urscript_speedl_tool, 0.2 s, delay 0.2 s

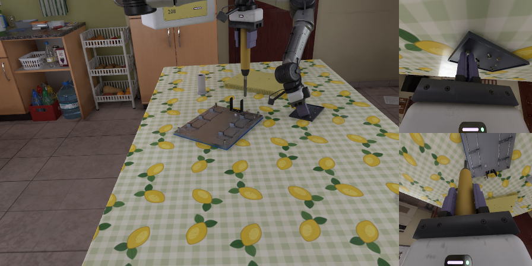R 137 238 1059, 0 100 0, -75 0 66, 31. L 384 550 1172, 40 91 -13, 31 0 95, 2. Base. Camera 571, -3 47 88, 100 6 0

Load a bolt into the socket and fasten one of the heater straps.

speedl(in_tool([-0.006, -0.005, -0.001, 0.00, 0.00, 0.00]), a=5) # right
rq_move(255) # right
speedl(in_tool([-0.016, -0.014, -0.058, 0.05, 0.12, -0.06]), a=5) # left
rq_move(255) # left
set_base([0.000, 0.000, 0.00])
